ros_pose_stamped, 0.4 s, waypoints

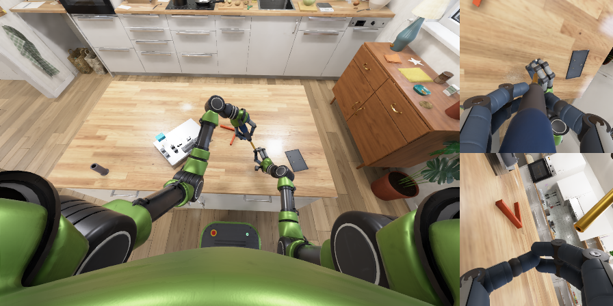R 580 -131 87, 86 51 -3, 15 -20 97, 0, tips 0 -5 128, 12 3 130, -12 5 131. L 578 -72 241, -13 -42 -90, 20 -90 39, 19, tips 0 16 144, 12 -18 146, -12 -21 147. Base. Camera 101 2 876, 50 2 -87, 4 -100 0
right_pose: {position: {x: 0.5797, y: -0.1314, z: 0.0867}, orientation: {x: 0.431, y: 0.573, z: 0.643, w: 0.269}}
right_gripper: {position: 0.0000}
right_thumb: {thumb_x: 0.0000, thumb_y: -0.0047, thumb_z: 0.1285}
right_index: {index_x: 0.0115, index_y: 0.0030, index_z: 0.1299}
right_middle: {middle_x: -0.0115, middle_y: 0.0050, middle_z: 0.1309}
left_pose: {position: {x: 0.5777, y: -0.0720, z: 0.2410}, orientation: {x: 0.970, y: 0.084, z: -0.087, w: 0.211}}
left_gripper: {position: 0.0186}
left_thumb: {thumb_x: 0.0000, thumb_y: 0.0164, thumb_z: 0.1443}
left_index: {index_x: 0.0115, index_y: -0.0179, index_z: 0.1459}
left_middle: {middle_x: -0.0115, middle_y: -0.0206, middle_z: 0.1467}
base: {forward: 0.0000, left: 0.0000, turn_left: 0.000}

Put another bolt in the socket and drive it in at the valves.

right_pose: {position: {x: 0.5795, y: -0.1314, z: 0.0868}, orientation: {x: 0.437, y: 0.573, z: 0.641, w: 0.266}}
right_thumb: {thumb_x: 0.0000, thumb_y: -0.0003, thumb_z: 0.1256}
right_index: {index_x: 0.0115, index_y: 0.0002, index_z: 0.1286}
right_middle: {middle_x: -0.0115, middle_y: -0.0010, middle_z: 0.1263}
left_pose: {position: {x: 0.5927, y: -0.0740, z: 0.2351}, orientation: {x: 0.971, y: 0.050, z: -0.104, w: 0.211}}
left_gripper: {position: 0.0043}
left_thumb: {thumb_x: 0.0000, thumb_y: -0.0116, thumb_z: 0.1302}
left_index: {index_x: 0.0115, index_y: 0.0047, index_z: 0.1364}
left_middle: {middle_x: -0.0115, middle_y: 0.0074, middle_z: 0.1346}
base: {forward: 0.0001, left: 0.0000, turn_left: 0.000}
